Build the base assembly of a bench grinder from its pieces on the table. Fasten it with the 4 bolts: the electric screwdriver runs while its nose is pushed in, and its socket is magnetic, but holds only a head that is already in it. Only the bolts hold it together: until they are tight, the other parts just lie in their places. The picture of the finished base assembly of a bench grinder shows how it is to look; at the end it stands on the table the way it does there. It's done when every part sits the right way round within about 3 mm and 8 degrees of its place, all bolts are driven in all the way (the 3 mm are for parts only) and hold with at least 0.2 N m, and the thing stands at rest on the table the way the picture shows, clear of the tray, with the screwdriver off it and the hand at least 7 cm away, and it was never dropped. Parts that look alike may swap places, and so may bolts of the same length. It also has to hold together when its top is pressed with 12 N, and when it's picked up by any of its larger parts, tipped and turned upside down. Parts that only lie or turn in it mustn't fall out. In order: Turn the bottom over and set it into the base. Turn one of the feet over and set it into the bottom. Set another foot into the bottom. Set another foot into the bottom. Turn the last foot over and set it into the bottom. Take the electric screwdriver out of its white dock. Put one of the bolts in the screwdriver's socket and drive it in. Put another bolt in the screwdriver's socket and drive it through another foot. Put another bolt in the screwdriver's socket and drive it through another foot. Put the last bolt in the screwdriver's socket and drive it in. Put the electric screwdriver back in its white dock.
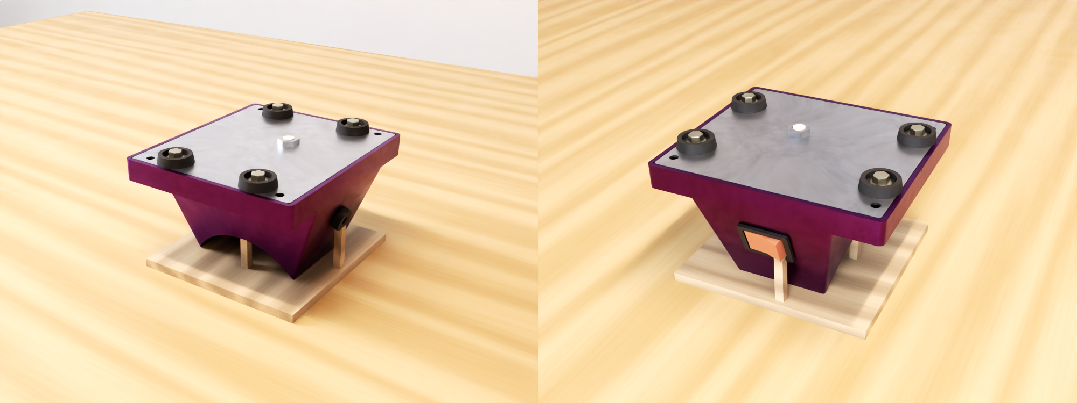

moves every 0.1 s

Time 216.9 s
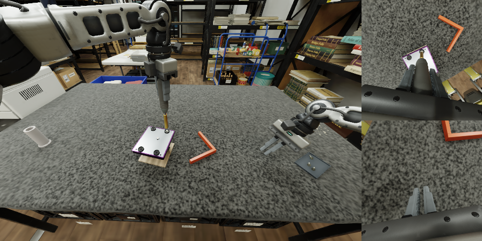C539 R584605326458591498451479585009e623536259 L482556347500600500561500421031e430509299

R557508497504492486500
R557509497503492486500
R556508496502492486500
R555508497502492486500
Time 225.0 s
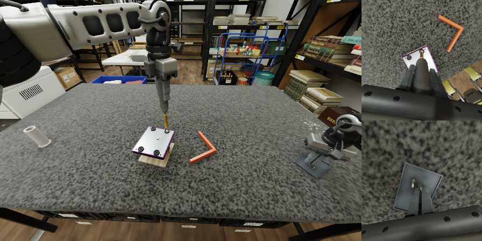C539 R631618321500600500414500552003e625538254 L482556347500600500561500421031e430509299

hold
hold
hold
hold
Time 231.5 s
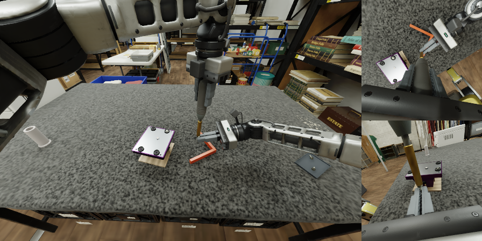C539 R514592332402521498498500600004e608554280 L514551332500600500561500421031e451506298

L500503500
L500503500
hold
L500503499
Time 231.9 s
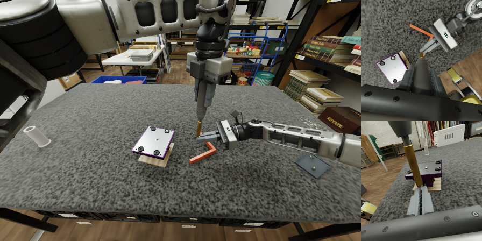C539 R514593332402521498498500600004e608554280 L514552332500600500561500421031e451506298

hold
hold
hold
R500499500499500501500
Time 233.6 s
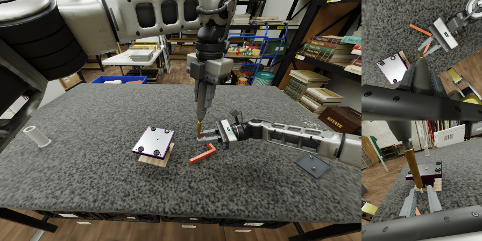C539 R514592332402521497497501600024e608554280 L514552332500600500561500421031e451506298

hold
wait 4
R502500500 L500497500
R505499500 L500494500
R508498500 L500490499
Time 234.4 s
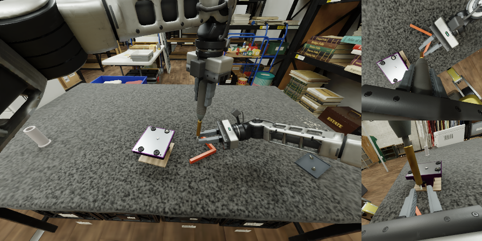C539 R515592332402521497498501600024e608554280 L514551332500600500561500421031e451506298

R509498500 L498488499
R506497500501498499500 L491488498
R497497500501496497486 L481491497
R483497500502493494500 L469495495
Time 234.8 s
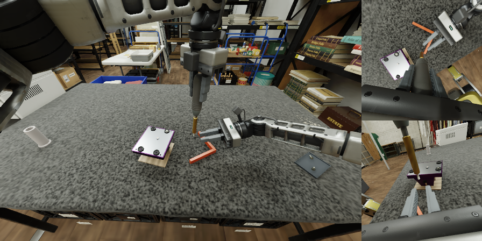C539 R515591332403524494493500600009e608552280 L508547331500600500561501421031e447503297

R470498500503490491500 L459498494
R458498501503488489500 L453501492
R452498500504487488500e461483536 L451504490e450499492
R451498500504486488500 L450504491
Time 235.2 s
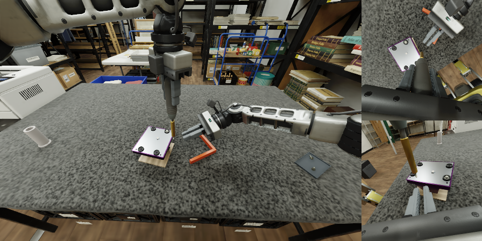C539 R497590332411540478474497597009e596548293 L488548327500600501561501421031e427503296

R452498500504486488500 L449503492
R453498501503486489500 L450504493
R454497501503486490500 L452505492
R459500498502488491500 L459507492
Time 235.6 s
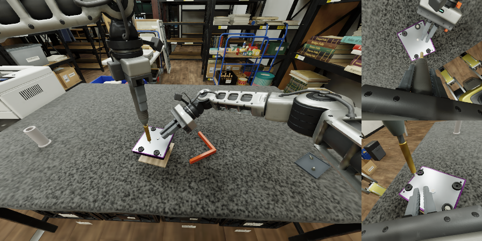C539 R477589333425554462454499589009e572542305 L467550324500600501561500421031e407506289

R466502496502491493500 L467508493
R476505495501495496500 L480508496
R484506494 L490507499
R491506495e493500501 L496505501
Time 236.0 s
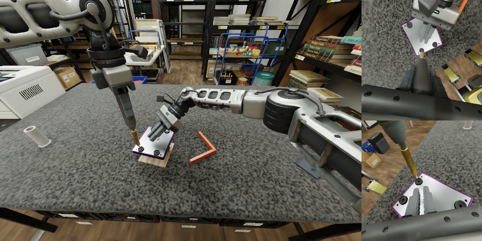C539 R467591330431559458448501585009e558542307 L459554323500600500561500421031e399509285

R495504496 L499502500e499498499
R498502498
L501499500
hold
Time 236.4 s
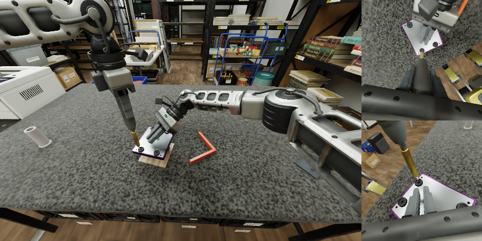C539 R466593330431558458448500585009e557542307 L459555323500600500561500421031e398509285

hold
R500500500
hold
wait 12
L500500500
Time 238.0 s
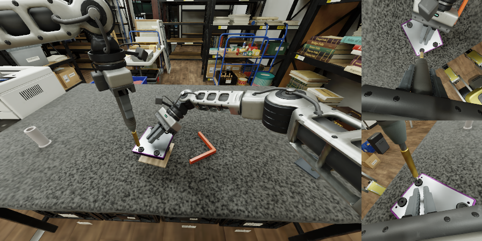C539 R466593330431558458448500586009e557542307 L459555323500600500561500421031e398509285

L502502500
L502504501
L502505501
L501504500
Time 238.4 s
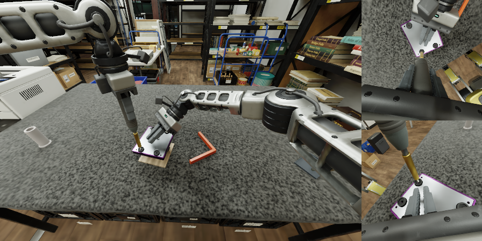C539 R466593330431558458448500586009e557542307 L460557323500600500561500421031e399510285

L500503500
L500502500
hold
hold
L500500501
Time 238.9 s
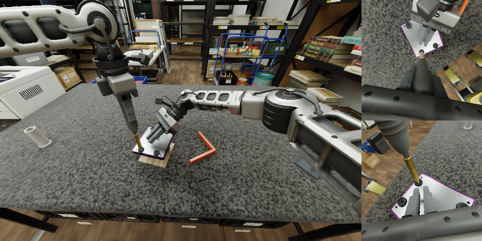C539 R466593330431558458448500586009e557542307 L460558323500600500561500421031e399511286

L500501501
L500502500
hold
L500501500
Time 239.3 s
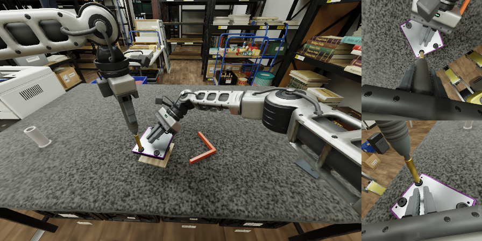C539 R466593330431558458448500586009e557542307 L460559323500600500561500421031e399511286

hold
hold
hold
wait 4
L500500500
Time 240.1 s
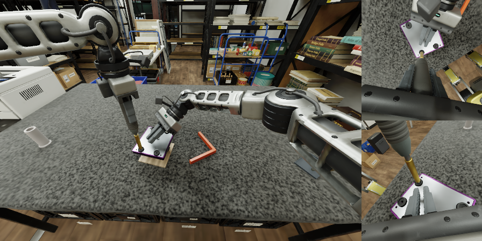C539 R466593330431558458448500586009e557542307 L460560323500600500561500421031e399511286

L500502500
L500503500
L500502500
L500504500
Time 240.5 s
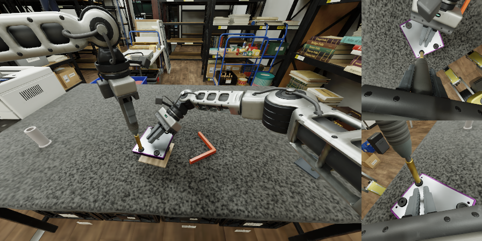C539 R466593330431558458448500586009e557542307 L460560324500600500561500421031e398511286

L500506500
L500506500
L500506500
L499505500
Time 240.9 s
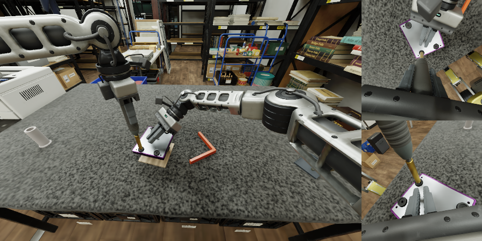C539 R466593330431558458448500586009e557542308 L460561324500600500561500421031e398512286

L499505500
hold
L499506500
hold
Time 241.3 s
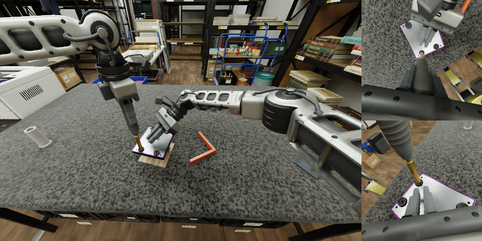C539 R466593330431558458448500586009e557542308 L460561324500600500561500421031e398512286

hold
L499506500
hold
L500506500
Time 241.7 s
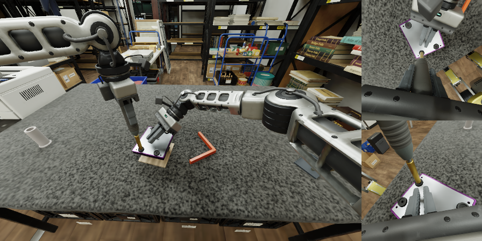C539 R466593330431558458448500586009e557542308 L460562324500600500561500421031e398512286

hold
L500507500
hold
L499507500
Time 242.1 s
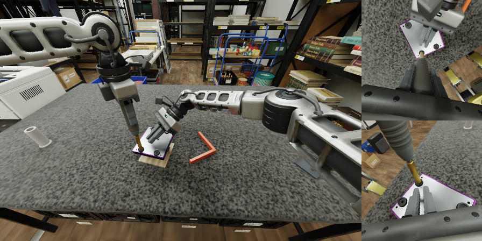C539 R466593330431558458448500586009e557542308 L460562324500600500561500421031e398512286

L499507500
L499508500
hold
hold
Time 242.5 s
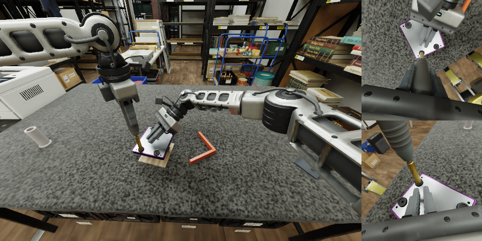C539 R466593330431558458448500586009e557542308 L460562324500600501561500421031e398512286

L500508500
hold
L500508500
L499509500
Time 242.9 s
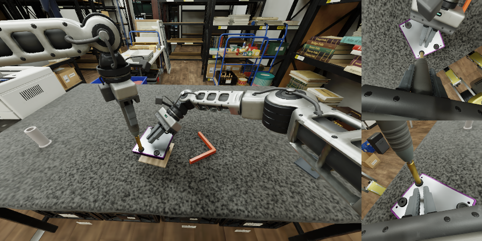C539 R466593330431558458448500586009e557542308 L460562324500600501561501421031e398512286

hold
L499509500
hold
L499509500
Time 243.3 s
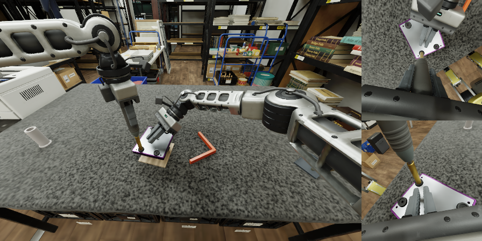C539 R466593330431558458448500586009e557542308 L460562324500600501561500421031e398513286

L500509500
L500509500
hold
hold
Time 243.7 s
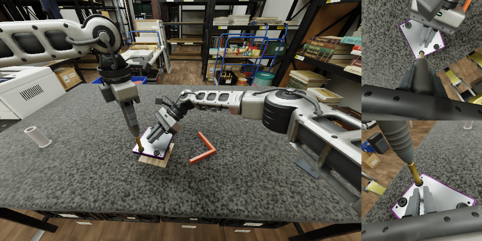C539 R466593330431558458448500586009e557542308 L460563324500600501561501421031e398513286

hold
hold
hold
hold
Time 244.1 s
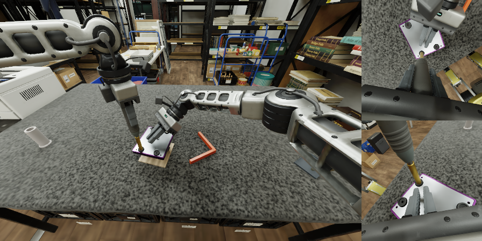C539 R466593330431558458448500586009e557542308 L460563324500600501561501421031e398513286

hold
hold
hold
hold
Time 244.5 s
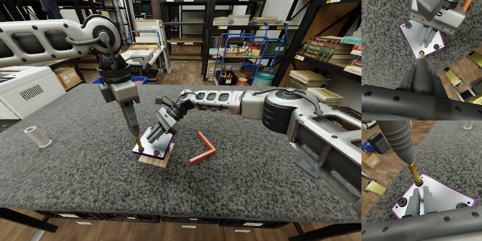C539 R466593330431558458448500586009e557542308 L460563324500600501561501421031e398513286

hold
hold
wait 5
L499506500
L500502500
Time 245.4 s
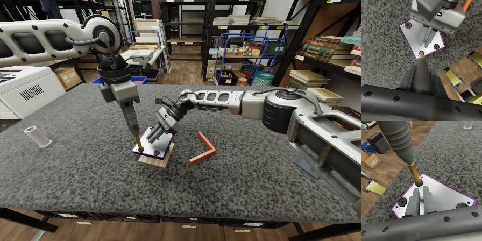C539 R466593330431558458448500586009e557542308 L460563324500600501561501421031e398513286

L500499500
L499498500
L499502499
L499507499
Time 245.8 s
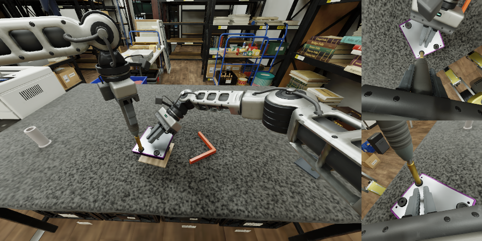C539 R466593330431558458448500586009e557542307 L460562324500600500561500421031e398512286

L500509499
L500510499
hold
L499509499
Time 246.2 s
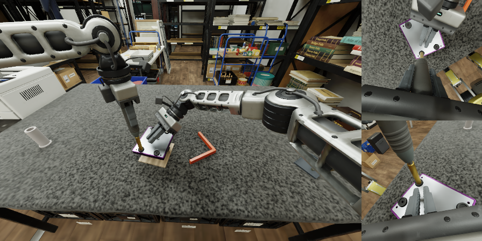C539 R466593330431558458448500586009e557542308 L460563324500600501561501421031e398513286

hold
hold
hold
hold
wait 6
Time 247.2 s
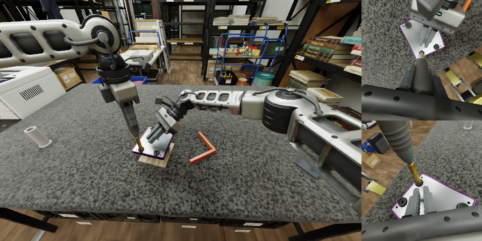C539 R466593330431558458448500586009e557542308 L460563324500600501561501421031e398513286

hold
hold
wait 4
R500502501
R500504501
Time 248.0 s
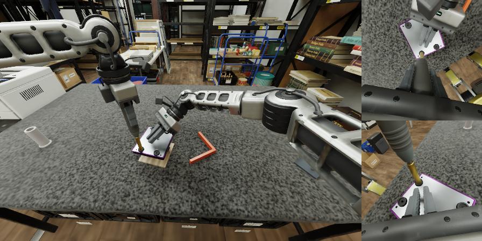C539 R466593330431558458448500586009e557542308 L460563324500600501561501421031e398513286

R500507501
R500509501
R500509501 L499508500
R500507501 L499507500
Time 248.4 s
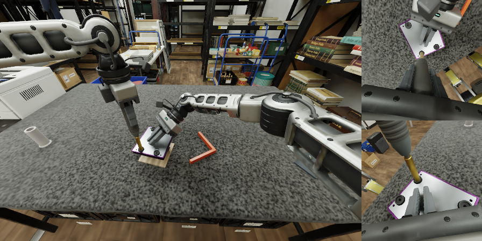C539 R466596330431558458448500586009e556544307 L460563324500600501561501421031e398513286

R500505500 L500502500
R500505500 L500496500
L500490500
L500487500
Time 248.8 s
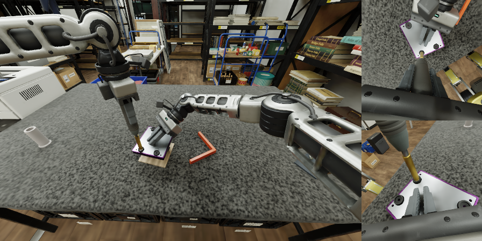C539 R466596330430558458448500586009e556544307 L460560323500600500561500421031e398512286

L500484500
L500488500
R501502499 L500493500
R503498500
